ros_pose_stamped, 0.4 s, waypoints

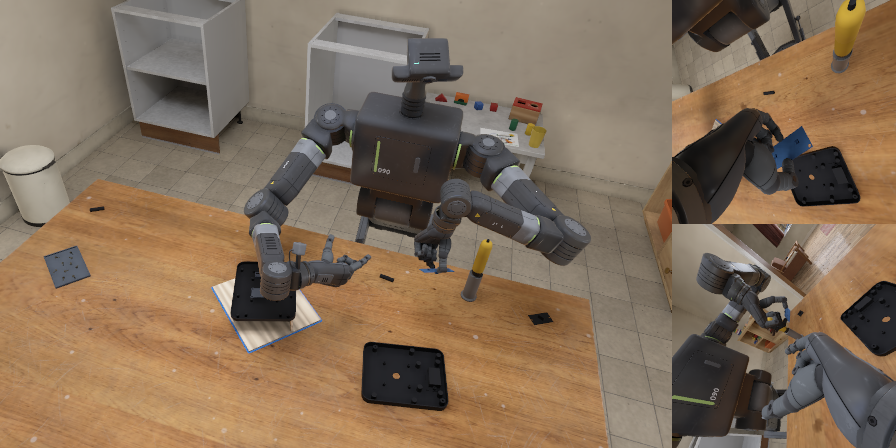R 395 -61 253, -99 12 -5, 13 96 -23, 63, tips 15 -6 125, 16 99 126, 6 43 74, -10 40 66, -21 39 59. L 366 160 218, 55 13 -83, 73 40 55, 18, tips 17 -23 107, 17 -68 108, 7 -44 66, -10 -42 59, -22 -41 53. Base. Camera 1323 106 1126, -75 -17 -65, -27 96 7
right_pose: {position: {x: 0.3951, y: -0.0609, z: 0.2532}, orientation: {x: -0.127, y: -0.712, z: 0.039, w: 0.689}}
right_gripper: {position: 0.0626}
right_thumb: {thumb_x: 0.0153, thumb_y: -0.0063, thumb_z: 0.1245}
right_index: {index_x: 0.0155, index_y: 0.0994, index_z: 0.1255}
right_middle: {middle_x: 0.0063, middle_y: 0.0432, middle_z: 0.0743}
right_ring: {ring_x: -0.0101, ring_y: 0.0399, ring_z: 0.0660}
right_little: {little_x: -0.0214, little_y: 0.0391, little_z: 0.0595}
left_pose: {position: {x: 0.3660, y: 0.1604, z: 0.2182}, orientation: {x: 0.507, y: 0.810, z: 0.210, w: 0.207}}
left_gripper: {position: 0.0176}
left_thumb: {thumb_x: 0.0172, thumb_y: -0.0232, thumb_z: 0.1073}
left_index: {index_x: 0.0174, index_y: -0.0677, index_z: 0.1083}
left_middle: {middle_x: 0.0066, middle_y: -0.0439, middle_z: 0.0660}
left_ring: {ring_x: -0.0104, ring_y: -0.0417, ring_z: 0.0585}
left_little: {little_x: -0.0216, little_y: -0.0409, little_z: 0.0532}
base: {forward: 0.0000, left: 0.0000, turn_left: 0.000}

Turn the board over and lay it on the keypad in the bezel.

right_pose: {position: {x: 0.3966, y: -0.0175, z: 0.2442}, orientation: {x: -0.086, y: -0.597, z: 0.048, w: 0.797}}
right_gripper: {position: 0.0624}
right_thumb: {thumb_x: 0.0153, thumb_y: -0.0067, thumb_z: 0.1245}
right_index: {index_x: 0.0156, index_y: 0.0994, index_z: 0.1255}
right_middle: {middle_x: 0.0063, middle_y: 0.0432, middle_z: 0.0744}
right_ring: {ring_x: -0.0101, ring_y: 0.0399, ring_z: 0.0662}
right_little: {little_x: -0.0210, little_y: 0.0390, little_z: 0.0597}
left_pose: {position: {x: 0.3560, y: 0.0951, z: 0.2532}, orientation: {x: 0.576, y: 0.739, z: 0.226, w: 0.266}}
left_gripper: {position: 0.0029}
left_thumb: {thumb_x: 0.0165, thumb_y: -0.0249, thumb_z: 0.1054}
left_index: {index_x: 0.0172, index_y: -0.0639, index_z: 0.1063}
left_middle: {middle_x: 0.0066, middle_y: -0.0439, middle_z: 0.0664}
left_ring: {ring_x: -0.0101, ring_y: -0.0417, ring_z: 0.0585}
left_little: {little_x: -0.0211, little_y: -0.0408, little_z: 0.0532}
base: {forward: 0.0000, left: 0.0001, turn_left: 0.000}
